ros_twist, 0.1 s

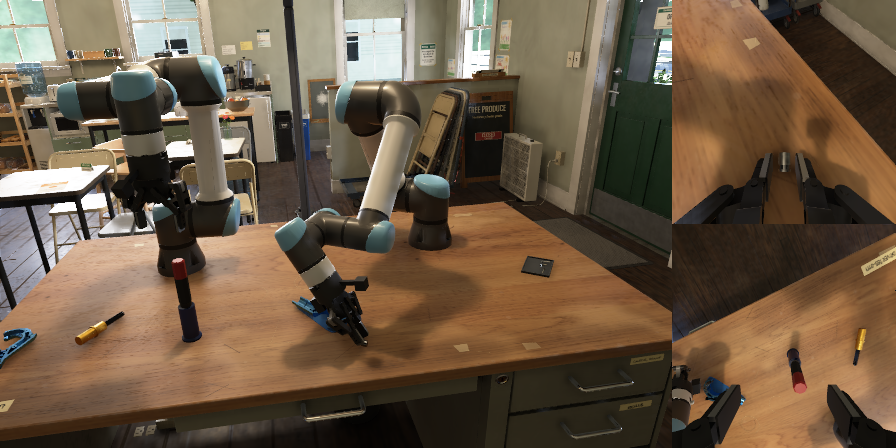R 553 -330 331, 1 0 -100, -42 -91 -1, 85. L 585 67 36, 29 48 -83, 86 -50 1, 25. Camera 1472 -84 659, -92 12 -37, 14 99 -4

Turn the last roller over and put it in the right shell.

right_twist: {linear: {x: -0.001, y: -0.001, z: 0.000}, angular: {x: 0.00, y: 0.00, z: 0.00}}
right_gripper: {position: 0.085}
left_twist: {linear: {x: 0.008, y: 0.019, z: 0.017}, angular: {x: -0.40, y: 0.24, z: -0.01}}
left_gripper: {position: 0.025}
